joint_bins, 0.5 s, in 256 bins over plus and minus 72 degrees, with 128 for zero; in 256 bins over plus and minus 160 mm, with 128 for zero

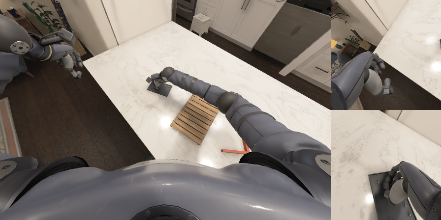R joints 54 11 -71 69 42 -50 35, 608 61 -3, -7 16 -98, 90 44 0, 0, tips 18 41 105, 19 54 106, 7 44 63, -10 42 57, -21 41 52. L joints 45 68 -24 128 58 -98 53, 469 331 273, 0 0 -100, -98 -21 0, 18, tips 17 -24 106, 17 -70 108, 6 -44 74, -10 -40 66, -22 -39 59. Torso joints 665. Base. Camera 113 -1 597, 47 -1 -88, -2 -100 0

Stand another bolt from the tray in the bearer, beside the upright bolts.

130 129 129 132 129 124 129 0 129 129 128 129 127 128 128 128 128 128 128 128 128 129 127 128 128 128 128 128 128 128 47 128 128 128 128 128 128 128 128 128 128 128 128 128 128 128 128 128 128 128
